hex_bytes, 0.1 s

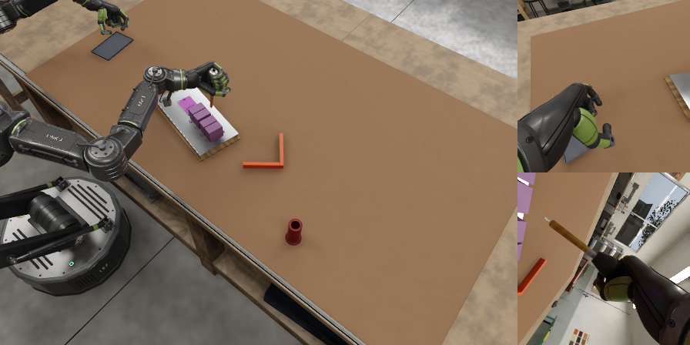R -88 888 867, 88 21 -42, 43 2 90, 0, tips 35 63 103, 20 36 70, 5 35 70, -9 31 64, -22 31 60. L -530 977 1248, 21 84 -50, -66 -25 -71, 24, tips 17 -20 107, 16 -74 107, 7 -44 74, -10 -40 66, -21 -39 60. Base. Camera 1863, 0 84 54, 100 0 0

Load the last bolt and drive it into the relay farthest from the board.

8297C789182A78E7D2FFF800800800800800800800800800800800800800800800800800800800800800BDD800800800800800800800800800800800800800800800800800800
